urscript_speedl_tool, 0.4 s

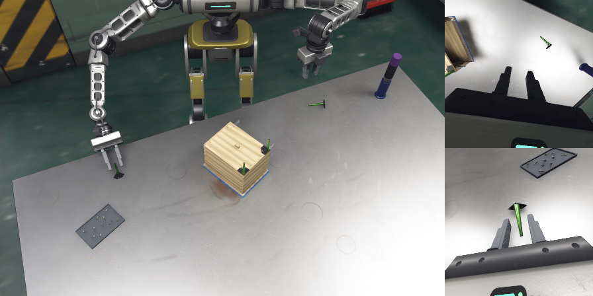R -423 1370 869, 34 50 -80, -92 0 -39, 34. L 303 1091 1077, 1 100 0, 89 -1 46, 30. Base. Camera 2148, -1 82 57, 100 1 0

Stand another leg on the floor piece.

speedl(in_tool([0.000, 0.000, 0.013, 0.00, 0.00, 0.00]), a=5) # right
rq_move(176) # right
speedl(in_tool([0.000, 0.000, 0.000, 0.00, 0.00, 0.00]), a=5) # left
rq_move(186) # left
set_base([0.000, 0.000, 0.000])
